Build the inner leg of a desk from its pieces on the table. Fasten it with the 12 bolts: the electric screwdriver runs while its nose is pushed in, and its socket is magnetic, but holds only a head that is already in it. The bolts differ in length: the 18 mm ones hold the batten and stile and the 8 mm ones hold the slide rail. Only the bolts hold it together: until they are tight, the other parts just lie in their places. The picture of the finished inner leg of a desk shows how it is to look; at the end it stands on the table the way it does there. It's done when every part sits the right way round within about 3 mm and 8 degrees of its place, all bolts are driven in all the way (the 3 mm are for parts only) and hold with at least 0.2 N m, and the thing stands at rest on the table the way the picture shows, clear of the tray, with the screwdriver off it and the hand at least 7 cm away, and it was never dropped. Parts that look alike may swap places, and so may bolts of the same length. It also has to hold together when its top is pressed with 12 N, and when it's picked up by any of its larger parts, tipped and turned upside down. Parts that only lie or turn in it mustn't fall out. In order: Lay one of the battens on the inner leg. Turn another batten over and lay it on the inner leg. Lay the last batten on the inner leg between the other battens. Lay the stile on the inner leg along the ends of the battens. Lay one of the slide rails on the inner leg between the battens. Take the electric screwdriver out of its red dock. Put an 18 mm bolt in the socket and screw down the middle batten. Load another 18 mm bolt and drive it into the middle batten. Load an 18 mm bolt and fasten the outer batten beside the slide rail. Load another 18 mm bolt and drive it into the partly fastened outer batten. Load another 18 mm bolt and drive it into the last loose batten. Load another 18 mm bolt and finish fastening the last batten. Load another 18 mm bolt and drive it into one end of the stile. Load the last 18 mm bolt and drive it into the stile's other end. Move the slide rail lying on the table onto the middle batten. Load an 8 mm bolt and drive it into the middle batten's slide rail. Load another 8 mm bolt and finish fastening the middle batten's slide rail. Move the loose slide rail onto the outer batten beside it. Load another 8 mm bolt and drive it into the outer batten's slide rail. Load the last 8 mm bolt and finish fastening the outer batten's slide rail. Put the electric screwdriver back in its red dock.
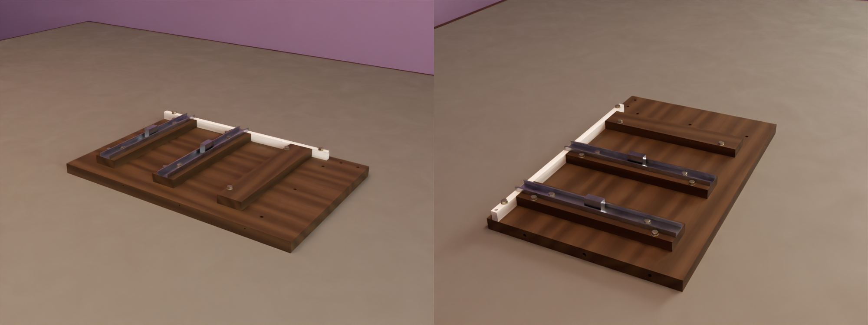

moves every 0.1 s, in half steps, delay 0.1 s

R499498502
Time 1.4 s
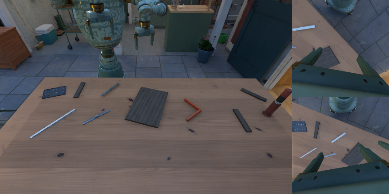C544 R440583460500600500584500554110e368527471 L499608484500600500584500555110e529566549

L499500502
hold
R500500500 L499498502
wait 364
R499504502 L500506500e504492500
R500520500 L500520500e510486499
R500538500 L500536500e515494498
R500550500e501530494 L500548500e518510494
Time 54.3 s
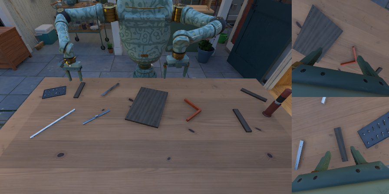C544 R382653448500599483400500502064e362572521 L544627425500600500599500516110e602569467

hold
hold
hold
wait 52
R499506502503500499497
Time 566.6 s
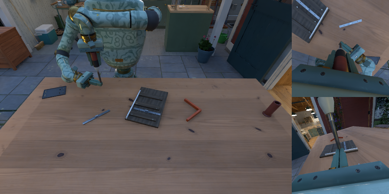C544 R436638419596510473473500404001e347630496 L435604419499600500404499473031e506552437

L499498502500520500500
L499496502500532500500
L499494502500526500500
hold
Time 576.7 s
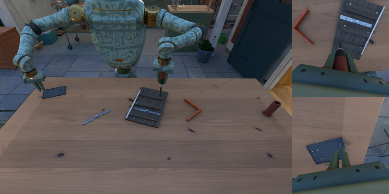C544 R327663433500600500405500469010e316585501 L525634420500600500404499527031e577579471

L499502502
L499504502
L500504500
L500504500499500502500
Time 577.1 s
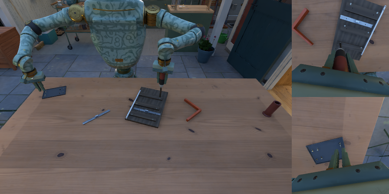C544 R327663433500600500405500469010e316585501 L525635420500600500404500527031e577579471

L500506500
hold
hold
hold
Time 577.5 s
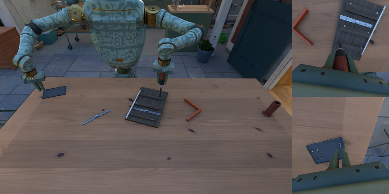C544 R327663433500600500405500469010e316585501 L525635420499600500404499527031e577580471

hold
hold
L499498502
L499502502
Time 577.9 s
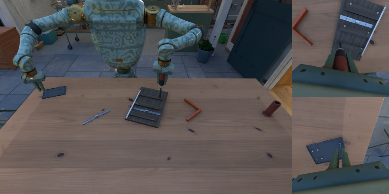C544 R327663433500600500405500469010e316585501 L525636420499600500404499527031e577580471

L499504502
L499506502
L500506500
L500504500
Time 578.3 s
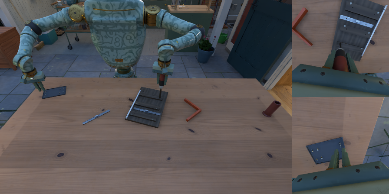C544 R327663433500600500405500469010e316585501 L525637420499600500404499527031e577580471

L500504500
hold
hold
hold
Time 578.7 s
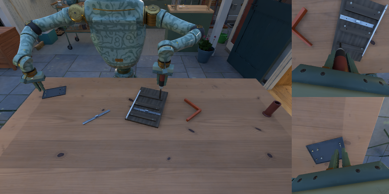C544 R327663433500600500405500469010e316585501 L525637420499600500404499527031e577581471

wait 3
L499506502
L499508502
L500508500
hold
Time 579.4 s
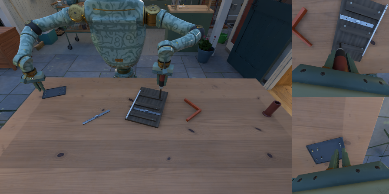C544 R327663433500600500405500469010e316585501 L525638420499600500404500527031e577581471

hold
hold
hold
hold
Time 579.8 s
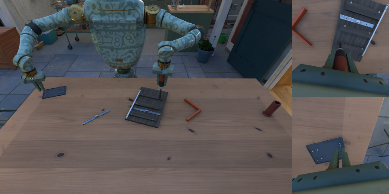C544 R327663433500600500405500469010e316585501 L525638420499600500404499527031e577581471

L501506503e501512503
L501508503
L500508500
L500506500
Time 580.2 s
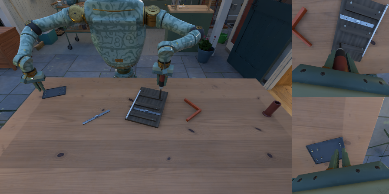C544 R327663433500600500405500469010e316585501 L525638420499600499404499527031e577582471

L500508500
hold
L500508500
hold
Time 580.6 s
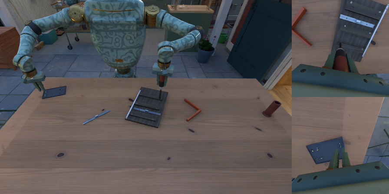C544 R327663433500600500405500469010e316585501 L525639420499600500404499527031e577582471

L499510502
hold
hold
L502508501
